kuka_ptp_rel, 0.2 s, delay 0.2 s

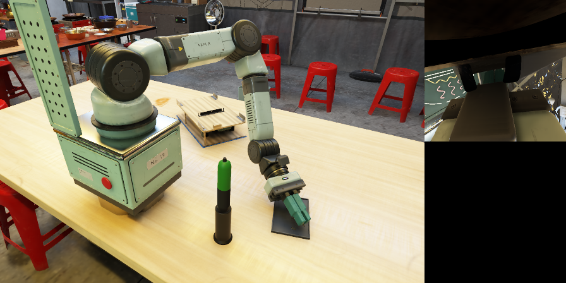R joints 19 82 -30 110 -86 37 7, 134 -476 33, -54 -75 -38, 82 -58 0, 6. Camera -430 -567 579, 72 46 -51, 54 -84 -1

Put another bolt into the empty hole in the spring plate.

PTP_REL {A1 -0.94, A2 -6.56, A3 1.98, A4 2.64, A5 4.73, A6 0.31, A7 -5.69}
GRIP(0.0)
